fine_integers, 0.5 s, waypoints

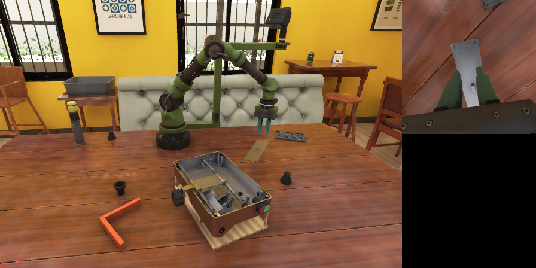R 66 429 73, 0 -1 -100, 57 82 -1, 26. Camera 1075 -6 535, -90 12 -42, 13 99 1
6630,42919,7344,-9440,-29955,145,2637

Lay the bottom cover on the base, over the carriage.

11770,39158,2629,-9314,-29997,3,2637
